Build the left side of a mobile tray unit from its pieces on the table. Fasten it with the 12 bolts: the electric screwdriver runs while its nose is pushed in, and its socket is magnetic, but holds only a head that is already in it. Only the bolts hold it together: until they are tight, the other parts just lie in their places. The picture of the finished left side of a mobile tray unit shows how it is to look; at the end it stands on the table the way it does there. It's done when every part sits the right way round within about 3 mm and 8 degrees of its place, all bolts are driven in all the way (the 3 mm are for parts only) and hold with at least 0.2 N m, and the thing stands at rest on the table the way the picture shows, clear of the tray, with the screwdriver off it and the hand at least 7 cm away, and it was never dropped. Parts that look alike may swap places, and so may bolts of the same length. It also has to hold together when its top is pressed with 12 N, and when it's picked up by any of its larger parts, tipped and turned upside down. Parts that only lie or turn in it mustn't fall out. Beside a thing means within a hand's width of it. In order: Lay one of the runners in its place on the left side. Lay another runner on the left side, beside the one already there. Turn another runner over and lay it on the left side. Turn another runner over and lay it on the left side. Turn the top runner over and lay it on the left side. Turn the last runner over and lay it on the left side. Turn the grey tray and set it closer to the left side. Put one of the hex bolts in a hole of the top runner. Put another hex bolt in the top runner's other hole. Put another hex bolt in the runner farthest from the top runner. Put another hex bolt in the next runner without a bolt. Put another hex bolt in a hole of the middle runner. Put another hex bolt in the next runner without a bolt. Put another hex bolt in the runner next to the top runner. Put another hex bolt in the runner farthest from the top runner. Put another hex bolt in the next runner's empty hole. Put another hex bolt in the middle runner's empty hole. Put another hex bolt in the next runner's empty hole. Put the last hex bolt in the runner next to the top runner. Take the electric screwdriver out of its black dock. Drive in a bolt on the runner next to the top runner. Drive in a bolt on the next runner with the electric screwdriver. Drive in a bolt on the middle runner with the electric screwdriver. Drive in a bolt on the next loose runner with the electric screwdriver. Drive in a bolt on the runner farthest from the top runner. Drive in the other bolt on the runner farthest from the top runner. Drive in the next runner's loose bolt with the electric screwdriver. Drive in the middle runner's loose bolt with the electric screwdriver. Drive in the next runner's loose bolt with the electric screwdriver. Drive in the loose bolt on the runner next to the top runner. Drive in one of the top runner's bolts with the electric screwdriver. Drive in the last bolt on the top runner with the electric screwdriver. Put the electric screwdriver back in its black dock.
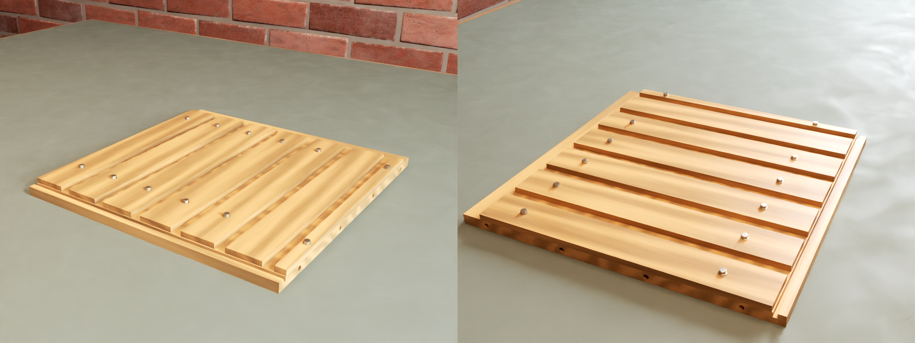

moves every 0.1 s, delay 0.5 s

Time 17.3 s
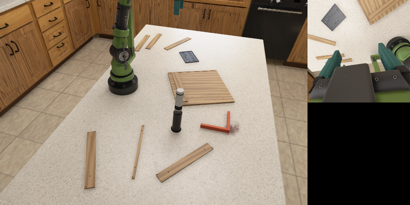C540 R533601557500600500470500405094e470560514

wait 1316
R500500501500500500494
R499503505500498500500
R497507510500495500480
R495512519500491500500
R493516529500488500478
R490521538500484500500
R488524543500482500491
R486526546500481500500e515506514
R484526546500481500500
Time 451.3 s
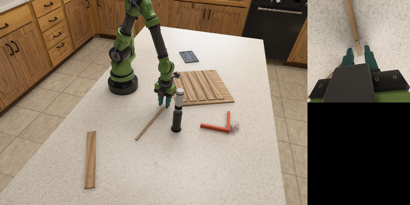C540 R512686459500600500414500552029e482564491

R485504473
R490504482
R493504490
R497502496
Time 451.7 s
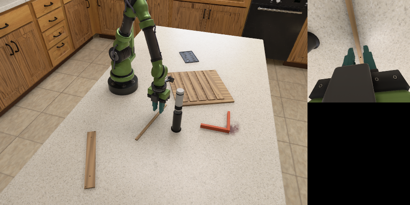C540 R503685445500600500414500552024e480565485

hold
hold
hold
hold
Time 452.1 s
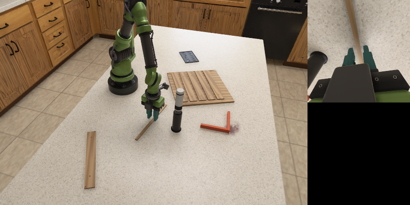C540 R498686436500600500414500552024e481567479

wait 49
R500503500
R500506500
R500508500
R501507500
hold
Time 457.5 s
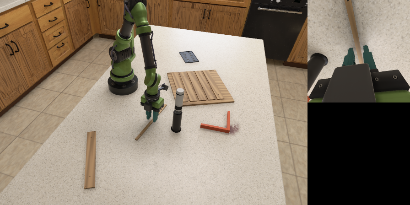C540 R498686436500600500414500552024e481567479

hold
R500500500500500500496
hold
hold
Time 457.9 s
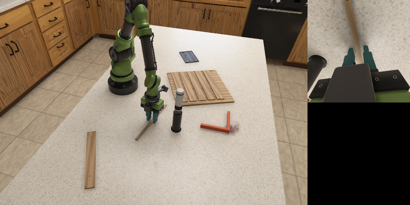C540 R498689436500600500414500552024e482568477

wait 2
R500500500500500500496
hold
R500500500500500500496
hold
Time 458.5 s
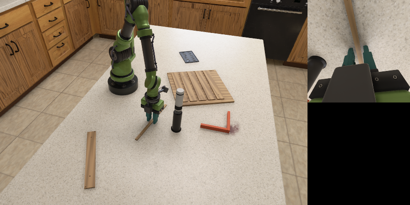C540 R498690436500600500414500552020e482568477

R500500500500500500497
hold
R500500500500500500497
hold
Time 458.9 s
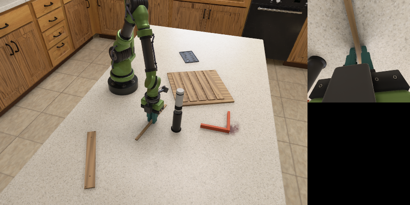C540 R498690436500600500414500552012e482568477

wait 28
R500497500
R500493500
R501487501
R502481503500499500500
R504477509500497500500
R507476516500495500500
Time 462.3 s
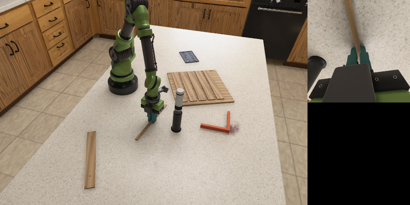C540 R498689436500600500414500552011e482568477

R511479526500492500500
R515484536500490500500
R519488543500488500500
R521492546501486500500
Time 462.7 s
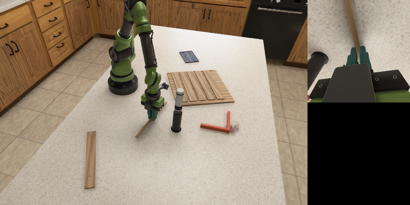C540 R499683437500600500414500551011e478565483

R521496547501486500500
R521499547500486500500
R521501548500486500500
R521503548501486500500
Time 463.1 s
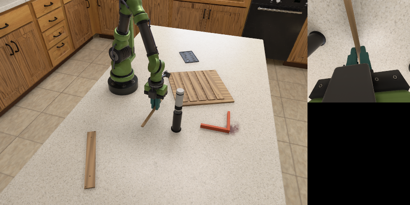C540 R504675449500600499408500540011e471560494

R521506548501486500500
R521508547501486500500
R518511543501488500500
R516515537501490500500
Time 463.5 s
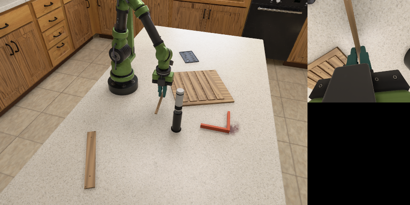C540 R513673470500600499402500519011e468559500

R512516528500492499500
R509515518500494499500
R505512510
R503510504
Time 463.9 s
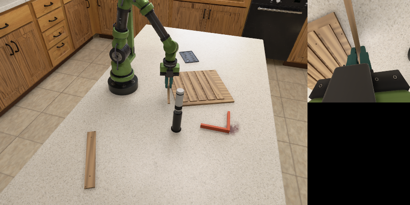C540 R522676490500600500400500499011e473560502

R501506500
hold
hold
R500500500
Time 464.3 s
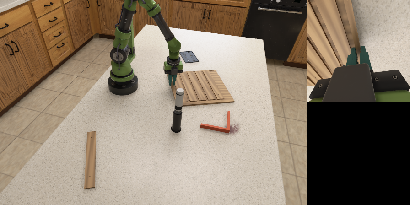C540 R526682500500600499401500488011e481562503

hold
hold
hold
hold
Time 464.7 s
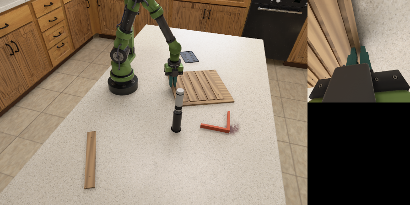C540 R527684501500600500401500488011e483563503

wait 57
R501502501
R502504501
R501504500
R500504500
R500504500
hold
R501502499
hold
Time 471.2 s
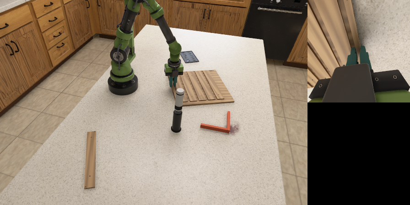C540 R527686501500600500401500488011e484563503

R501501500
R502502501
hold
R501502501
